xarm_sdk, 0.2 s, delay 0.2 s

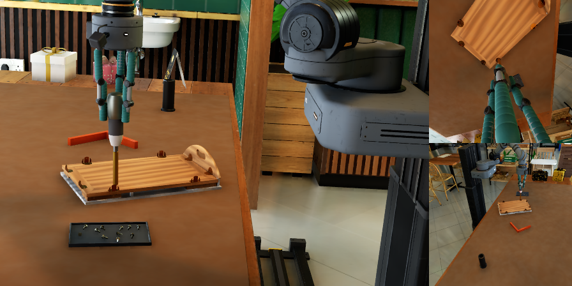R 532 -119 189, 0 0 -100, -90 -44 0, 37. Base. Camera 337 1227 528, -1 -96 -28, -100 -1 6
arm.set_servo_cartesian([532.3, -118.9, 189.5, -179.9, 0.1, -63.8])
arm.set_gripper_position(243)
base.move(0.0, 0.0, 0.0)

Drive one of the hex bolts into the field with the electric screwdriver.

arm.set_servo_cartesian([528.0, -119.1, 203.5, -179.5, -0.7, -63.7])
arm.set_gripper_position(131)
